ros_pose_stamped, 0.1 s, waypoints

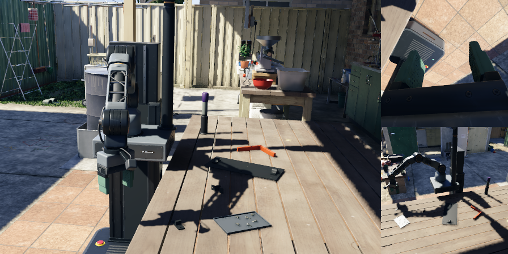R 619 109 119, 1 -1 -100, 75 -66 1, 70. Base. Camera 1658 389 571, -97 -6 -25, -7 100 3
pose: {position: {x: 0.6190, y: 0.1091, z: 0.1192}, orientation: {x: 0.911, y: 0.413, z: 0.004, w: 0.005}}
gripper: {position: 0.0697}
base: {forward: 0.0000, left: 0.0000, turn_left: 0.000}

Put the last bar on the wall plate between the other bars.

pose: {position: {x: 0.6197, y: 0.1799, z: 0.1078}, orientation: {x: 0.790, y: 0.613, z: 0.005, w: 0.001}}
base: {forward: 0.0002, left: 0.0000, turn_left: -0.001}
